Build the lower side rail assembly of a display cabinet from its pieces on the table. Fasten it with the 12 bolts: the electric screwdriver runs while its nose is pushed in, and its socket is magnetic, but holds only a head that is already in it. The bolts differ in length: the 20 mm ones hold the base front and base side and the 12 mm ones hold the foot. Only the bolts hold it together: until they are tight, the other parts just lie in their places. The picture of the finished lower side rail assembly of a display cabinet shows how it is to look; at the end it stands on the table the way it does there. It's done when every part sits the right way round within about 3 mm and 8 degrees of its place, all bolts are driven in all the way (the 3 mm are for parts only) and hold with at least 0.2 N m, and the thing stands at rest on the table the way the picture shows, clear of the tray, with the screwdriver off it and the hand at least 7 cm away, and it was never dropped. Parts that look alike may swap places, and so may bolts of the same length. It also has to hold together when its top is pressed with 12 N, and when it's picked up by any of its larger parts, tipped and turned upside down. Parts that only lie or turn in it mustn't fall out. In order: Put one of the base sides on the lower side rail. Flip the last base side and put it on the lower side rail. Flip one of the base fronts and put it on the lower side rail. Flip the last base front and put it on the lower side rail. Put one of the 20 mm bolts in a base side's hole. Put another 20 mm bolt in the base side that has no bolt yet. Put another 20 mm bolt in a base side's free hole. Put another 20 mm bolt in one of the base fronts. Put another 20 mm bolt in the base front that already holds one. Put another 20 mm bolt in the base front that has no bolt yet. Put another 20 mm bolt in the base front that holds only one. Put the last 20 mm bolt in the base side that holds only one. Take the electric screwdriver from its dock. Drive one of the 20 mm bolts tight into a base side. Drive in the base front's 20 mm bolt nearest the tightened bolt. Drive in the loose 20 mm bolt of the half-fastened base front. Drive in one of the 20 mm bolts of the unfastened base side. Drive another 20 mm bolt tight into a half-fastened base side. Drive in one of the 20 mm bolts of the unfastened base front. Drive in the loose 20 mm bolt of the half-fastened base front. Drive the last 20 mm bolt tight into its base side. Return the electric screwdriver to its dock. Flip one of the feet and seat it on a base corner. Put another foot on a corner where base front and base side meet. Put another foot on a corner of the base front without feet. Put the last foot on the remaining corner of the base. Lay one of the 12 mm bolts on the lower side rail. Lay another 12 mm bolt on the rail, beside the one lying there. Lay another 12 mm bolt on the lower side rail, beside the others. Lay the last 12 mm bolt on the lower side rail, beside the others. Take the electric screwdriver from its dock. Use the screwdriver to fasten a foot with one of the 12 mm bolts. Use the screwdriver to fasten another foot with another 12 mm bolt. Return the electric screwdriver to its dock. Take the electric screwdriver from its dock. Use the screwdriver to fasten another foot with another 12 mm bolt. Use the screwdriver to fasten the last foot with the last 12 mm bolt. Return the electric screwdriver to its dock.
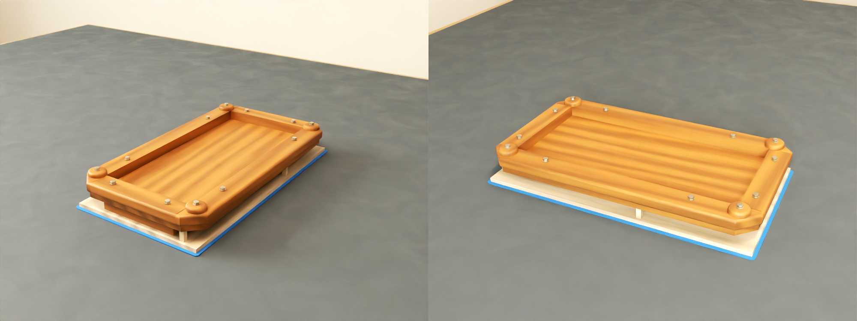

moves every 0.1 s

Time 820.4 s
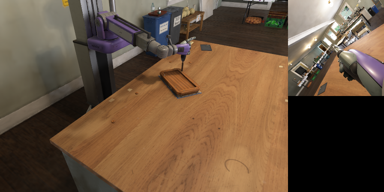C535 R575610573541504591591501459000t566595579i522532568m505531571r490530573l472542577e512607556

hold
hold
R499502499
hold
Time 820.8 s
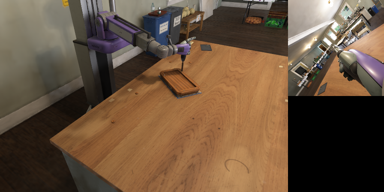C535 R575610573541504591591501459000t566595579i522532568m505531571r490530573l472542577e512607556

R499501500
hold
R500502500
R500502500
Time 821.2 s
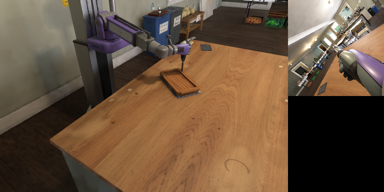C535 R575610573540504591591501459000t566595579i522532568m505531571r490530573l472542577e512607556

hold
hold
R499502501
hold
